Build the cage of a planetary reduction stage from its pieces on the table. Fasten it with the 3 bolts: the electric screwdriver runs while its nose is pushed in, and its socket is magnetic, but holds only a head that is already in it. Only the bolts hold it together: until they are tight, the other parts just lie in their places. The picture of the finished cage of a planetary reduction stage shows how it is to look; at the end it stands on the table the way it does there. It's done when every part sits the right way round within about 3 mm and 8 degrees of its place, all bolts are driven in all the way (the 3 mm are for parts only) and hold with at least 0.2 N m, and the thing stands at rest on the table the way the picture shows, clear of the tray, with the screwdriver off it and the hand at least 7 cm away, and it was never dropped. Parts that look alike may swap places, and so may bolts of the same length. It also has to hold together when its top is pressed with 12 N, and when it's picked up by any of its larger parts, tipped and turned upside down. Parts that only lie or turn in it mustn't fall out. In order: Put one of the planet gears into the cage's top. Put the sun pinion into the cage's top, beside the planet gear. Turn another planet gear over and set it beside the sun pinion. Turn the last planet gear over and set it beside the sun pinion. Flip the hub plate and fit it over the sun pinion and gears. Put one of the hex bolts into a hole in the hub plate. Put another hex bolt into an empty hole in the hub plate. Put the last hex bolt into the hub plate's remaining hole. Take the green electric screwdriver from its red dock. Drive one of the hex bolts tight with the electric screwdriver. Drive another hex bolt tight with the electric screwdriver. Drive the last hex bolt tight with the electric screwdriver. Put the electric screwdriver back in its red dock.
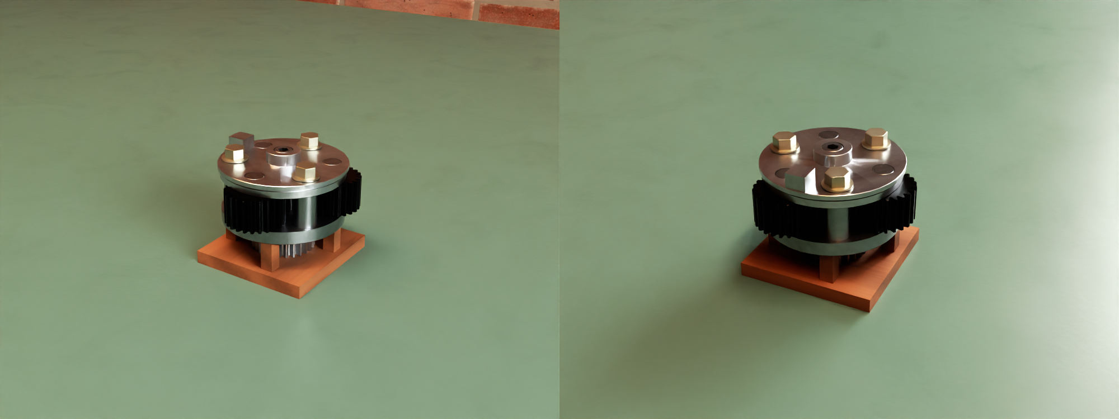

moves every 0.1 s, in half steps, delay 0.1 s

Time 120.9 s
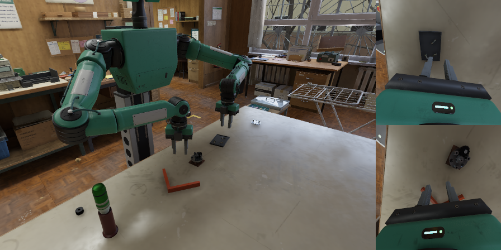C527 R481631439500600499598499478039e399569395 L545626494500600499581500441031e579562581

R399498452500562500500
R395498454500564500500
R401498454500562500500
R405498455500560500500
R407498453500560500500
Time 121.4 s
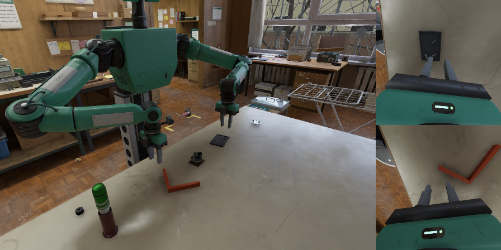C527 R456630426501600499571499430039e368562396 L545626494500600499581500441031e579562581

R404498451500564500500
R403498453500562500500
R407498455500558500500
R411496454500558500500
R410494452500562500500
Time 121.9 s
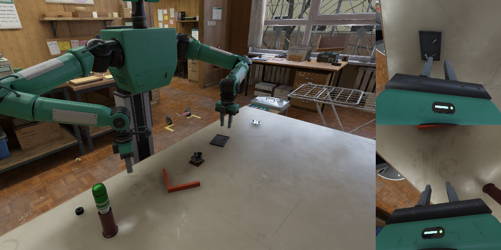C527 R432630413501600499524499403039e343547405 L545626494500600499581500441031e579562581

R406496449500564500500
R404498449500564502500
R412500446500562502500
R421502439498560500500
R432510432498558500500
